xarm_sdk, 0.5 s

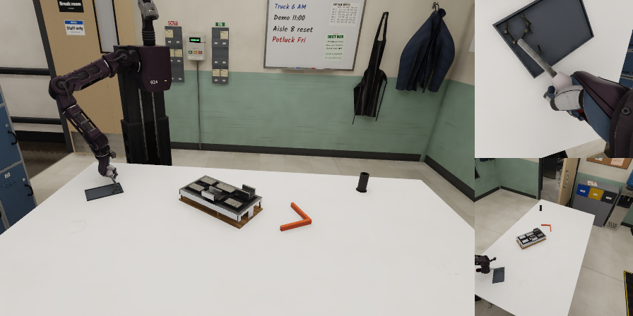R 240 -323 25, -17 72 -67, -9 -69 -72, 0, tips 30 53 86, 16 29 60, 5 28 60, -7 24 57, -18 24 56. Base. Camera 1539 -703 671, -68 61 -41, 66 75 2
arm.set_servo_cartesian([240.3, -323.3, 24.9, -133.2, 10.6, 3.9])
arm.set_gripper_position(0)
arm.move_thumb(30.2, 53.2, 86.2)
arm.move_index(16.4, 29.2, 60.2)
arm.move_middle(4.6, 27.5, 60.2)
arm.move_ring(-7.2, 23.9, 57.1)
arm.move_little(-17.8, 23.6, 55.9)
base.move(0.0, 0.0, 0.0)

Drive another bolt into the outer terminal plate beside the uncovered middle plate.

arm.set_servo_cartesian([237.4, -322.9, 40.3, -133.4, 10.6, 3.8])
arm.move_thumb(28.8, 55.1, 85.3)
arm.move_index(17.5, 38.8, 45.9)
arm.move_middle(4.3, 38.3, 50.0)
arm.move_ring(-9.1, 35.9, 45.7)
arm.move_little(-19.1, 34.6, 36.4)
base.move(0.0, -0.1, 0.0)
